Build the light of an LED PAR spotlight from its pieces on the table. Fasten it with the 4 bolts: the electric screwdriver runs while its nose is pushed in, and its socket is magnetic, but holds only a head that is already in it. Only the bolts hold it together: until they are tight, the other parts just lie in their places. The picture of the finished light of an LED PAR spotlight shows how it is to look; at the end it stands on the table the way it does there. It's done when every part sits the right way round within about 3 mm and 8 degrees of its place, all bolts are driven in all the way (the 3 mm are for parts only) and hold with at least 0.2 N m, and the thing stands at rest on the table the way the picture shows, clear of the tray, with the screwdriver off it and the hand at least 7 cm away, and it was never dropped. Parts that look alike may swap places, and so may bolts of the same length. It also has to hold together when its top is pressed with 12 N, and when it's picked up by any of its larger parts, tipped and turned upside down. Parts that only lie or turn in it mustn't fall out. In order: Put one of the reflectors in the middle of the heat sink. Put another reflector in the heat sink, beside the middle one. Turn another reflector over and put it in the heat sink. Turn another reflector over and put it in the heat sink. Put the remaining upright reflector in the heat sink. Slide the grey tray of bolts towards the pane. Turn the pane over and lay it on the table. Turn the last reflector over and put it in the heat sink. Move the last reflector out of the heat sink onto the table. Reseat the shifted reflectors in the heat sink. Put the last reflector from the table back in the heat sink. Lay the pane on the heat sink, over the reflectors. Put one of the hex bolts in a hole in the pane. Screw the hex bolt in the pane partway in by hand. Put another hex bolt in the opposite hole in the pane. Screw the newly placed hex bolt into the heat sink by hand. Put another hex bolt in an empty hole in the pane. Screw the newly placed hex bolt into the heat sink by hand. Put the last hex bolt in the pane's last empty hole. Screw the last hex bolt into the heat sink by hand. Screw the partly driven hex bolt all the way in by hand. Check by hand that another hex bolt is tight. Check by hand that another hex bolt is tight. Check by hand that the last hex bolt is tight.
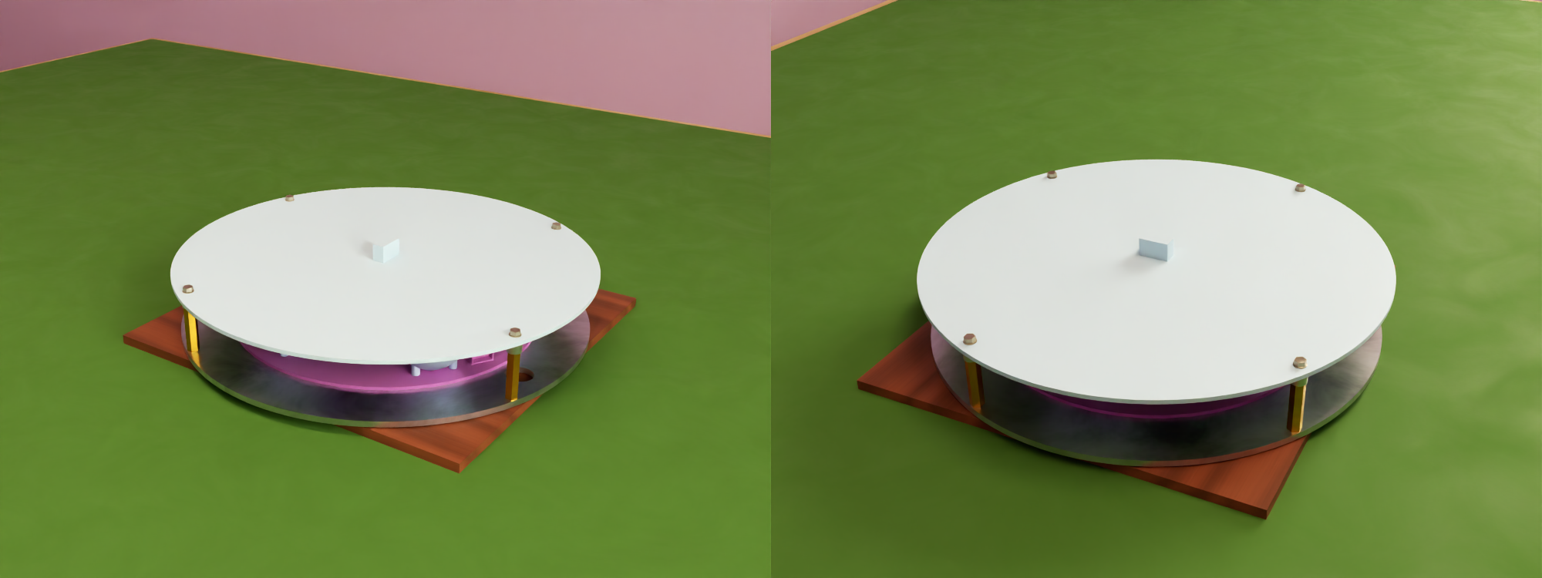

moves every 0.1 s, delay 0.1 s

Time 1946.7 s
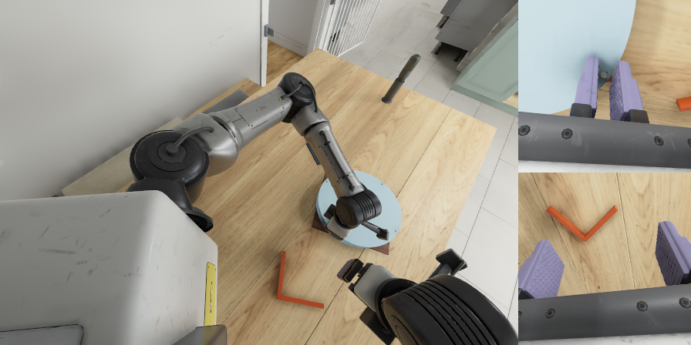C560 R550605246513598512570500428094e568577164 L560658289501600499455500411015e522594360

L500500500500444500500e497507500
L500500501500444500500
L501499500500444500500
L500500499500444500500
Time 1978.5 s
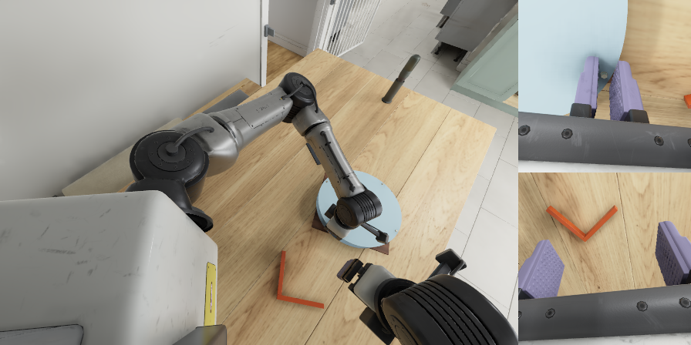C560 R550605246513598512570500428094e568577164 L560659289501600499448500415016e523593360

L499500500500444500500
L500499500500444500500e497508501
L500500500500444500500
L500500500500444500500
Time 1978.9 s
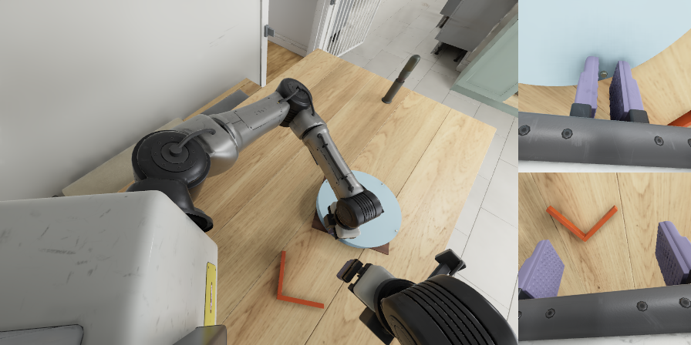C560 R550605246513598512570500428094e568577164 L560658289501600500525500403016e521596360

L499500500500444500500
L500500500500443500500e496507499
L501500500500443500500
L501500500500444500500
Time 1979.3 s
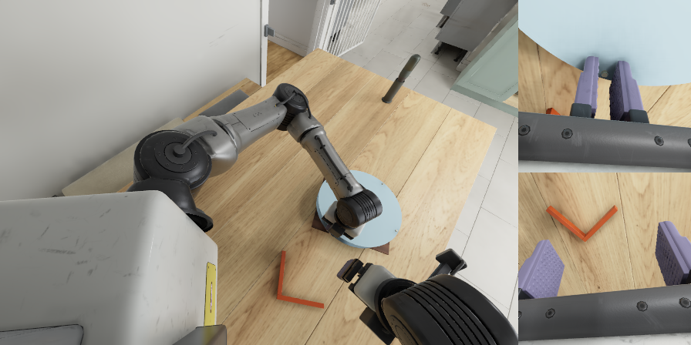C560 R550605246513598512570500428094e568577164 L560659290500600501587500451016e519600359

L500501500500454500500
L499500500500475499500
hold
hold
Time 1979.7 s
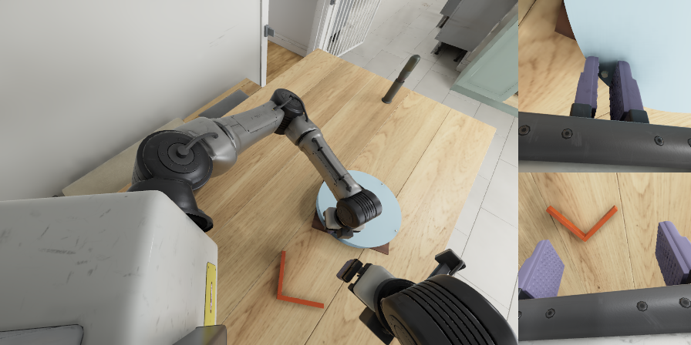C560 R550605246513598512570500428094e568577164 L559659290500600501600500492016e518603359

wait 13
L500500500500500500484
hold
hold
hold
hold
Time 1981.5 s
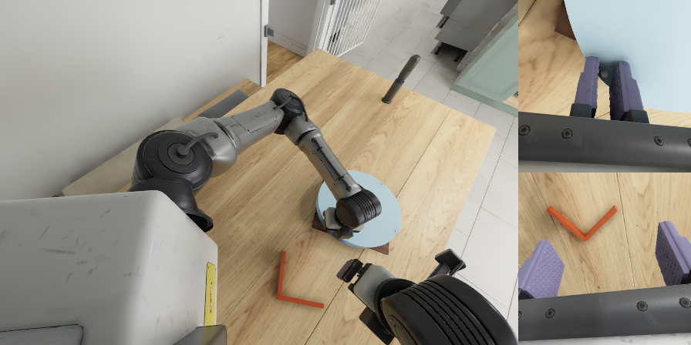C560 R550605246513598512570500428094e568577164 L559659290500600501600500491007e518603359

hold
hold
hold
L500500500500507500500
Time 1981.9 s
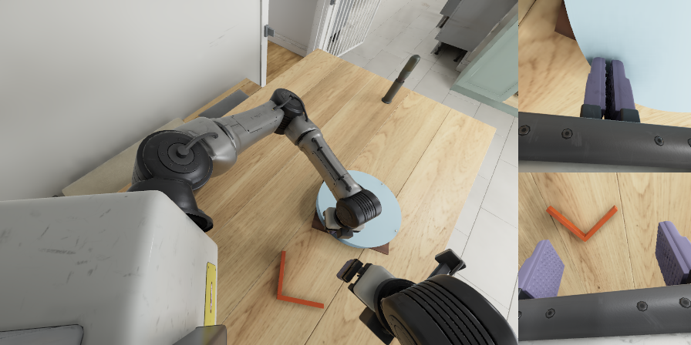C560 R550605246513598512570500428094e568577164 L559659290500600501600500491005e518603359

L500500500500527500500e504493501
L500500500500545500500
L500500500500554500500
L500500500500556500500
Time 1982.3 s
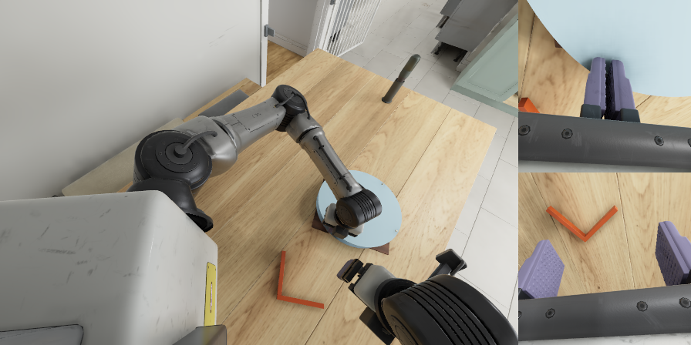C560 R550605246513598512570500428094e568577165 L560658290501600501581499441005e519600360

L500500500500557501500e506488500
L500500500500556500500
L500500500500556500500
L500500500500556500500
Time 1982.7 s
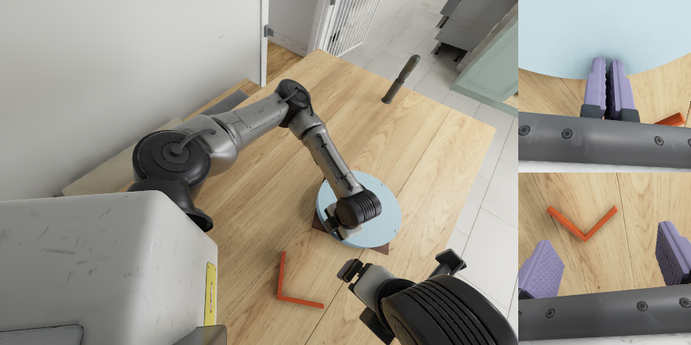C560 R550605246513598512570500428094e568577165 L560659289501600499514499401005e521596360

L500500500500557500500e506489500
L500500500500556500500
L500500500500556500500
L500500500500556500500
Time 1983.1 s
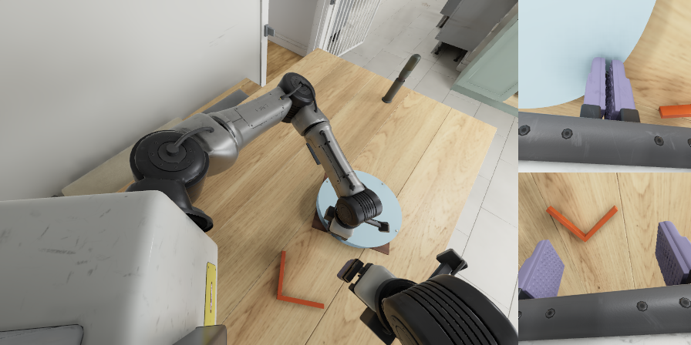C560 R550604246513598512570500428094e568577165 L559658289501600498438499422005e523591360

L500500500500556500500e505490499
L500500500500556500500
L500500500500557500500
L499500500500556500500
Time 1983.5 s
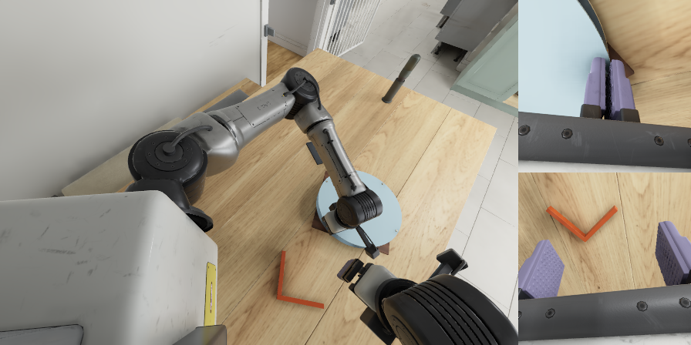C560 R550604246513598512570500428094e568577165 L559658289500600498400499490005e525588360

L499500500500556499500e504490499
L500500499500557500500
L500500499500557500500
L500500500500556500500
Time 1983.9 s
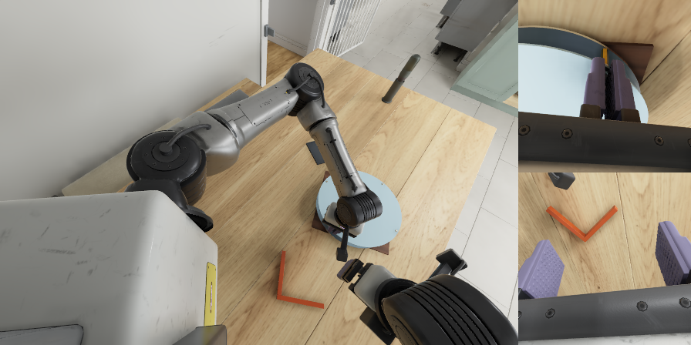C560 R550605246513598512570500428094e568577165 L559658289499600498424500565005e527584359

L500500500500556500500e504489498
L500500500500556500500
L500500500500557500500
L500500500500556500500
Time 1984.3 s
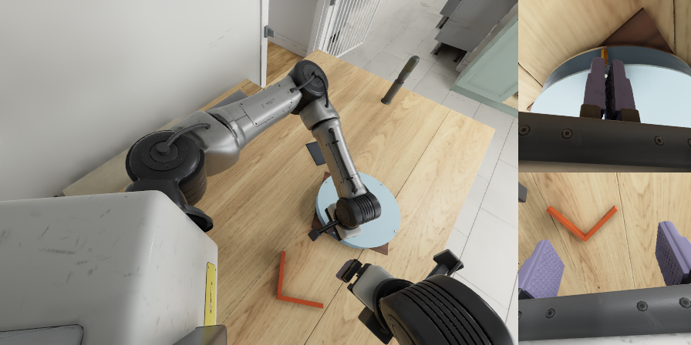C560 R550606246513598512570500428094e568578164 L559660289498600499494501600005e528582358

L500500500500556500500
L500500500500550500514e504490498
L500500500500530500512
hold
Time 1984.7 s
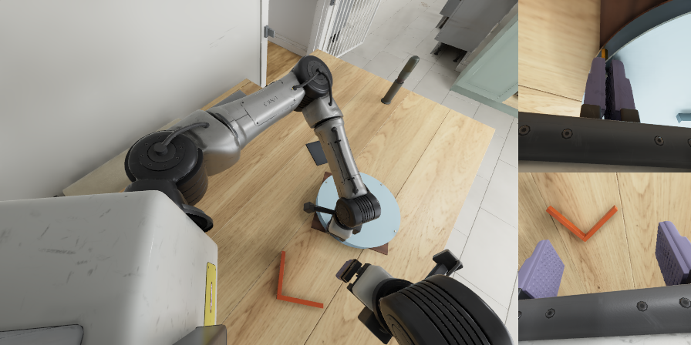C560 R550607246513598512570500428094e568578164 L559660290499600501556500583008e530579357

hold
hold
hold
L500500500500493500500
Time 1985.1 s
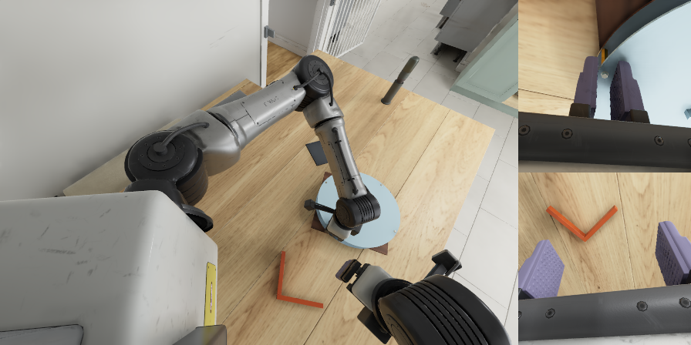C560 R550607246513598512570500428094e568578164 L559660290499600501557500582016e530579357

L500500500500473500500
L500500500500454500500
L499500500500445500500e496508503
L500500500500444500500
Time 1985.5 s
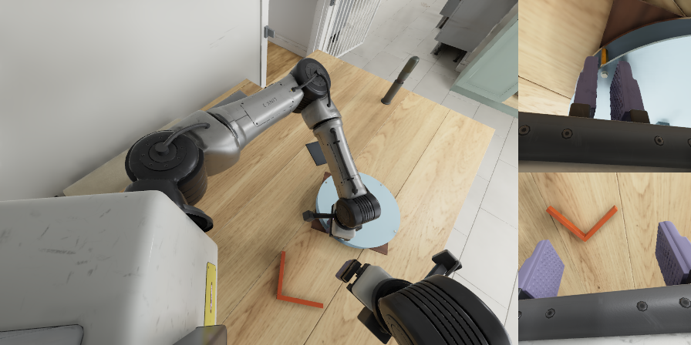C560 R550606246513598512570500428094e568578164 L558660290498600500506500600016e528582358

L500500500500444500500
L500500500500444500500
L499500500500444500500e497507502
L500500500500444500500
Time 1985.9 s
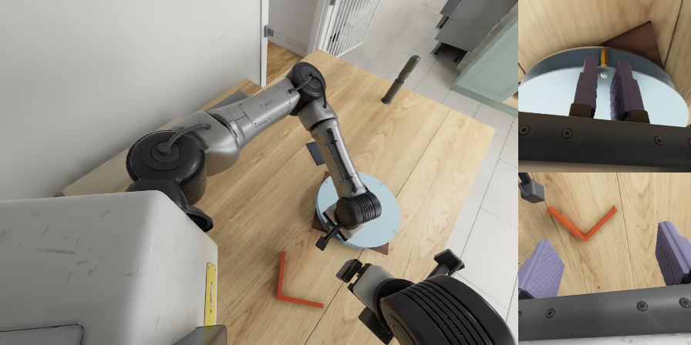C560 R550605246513598512570500428094e568577164 L558659289499600498433500574016e527584359

L500500500500444500500
L500499499500444500500
L500500500500444500500
L500500500500444500500e496507501
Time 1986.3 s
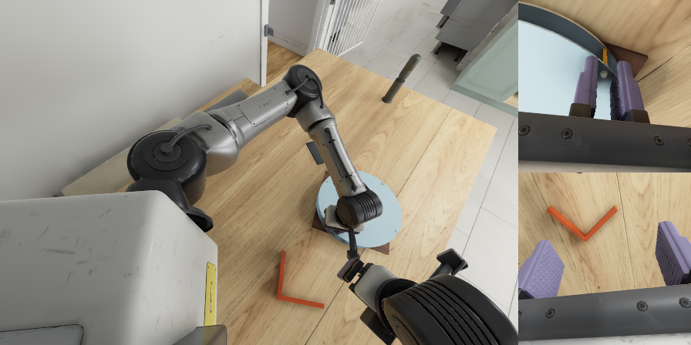C560 R550604246513598512570500428094e568577165 L559658289500600498400500503016e525588360

L500500500500444500500
L501500500500444500500
L500501500500444500500
L500500500500444500500e497508500
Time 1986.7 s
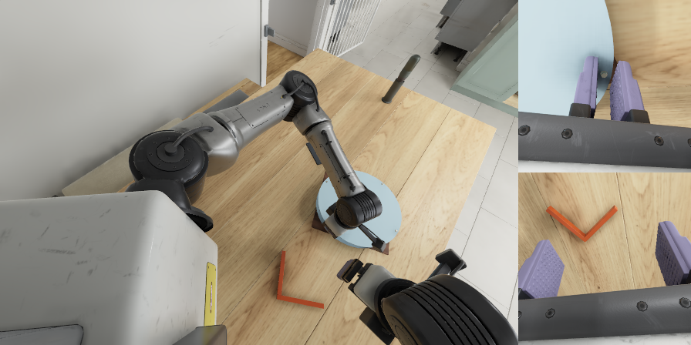C560 R550605246513598512570500428094e568577165 L559658289501600498429499430016e523592360

L500500500500444500500
L500500500500444500500
L500501500500443500500
L500501500500443500500e496508499
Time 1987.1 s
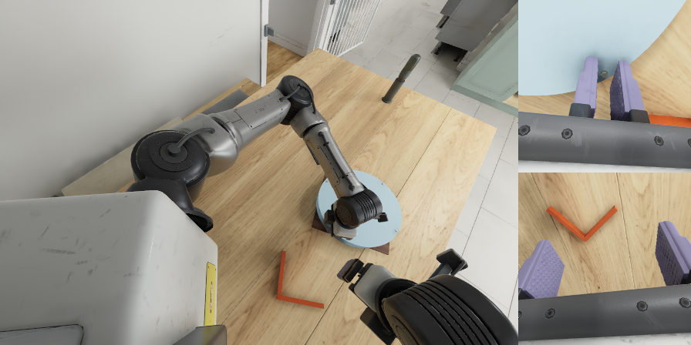C560 R550604246513598512570500428094e568577165 L560658289501600500502500400016e521595360

L500500500500444500500
L500500500500444500500
L500500500500444500500e496509499
L500500500500444500500
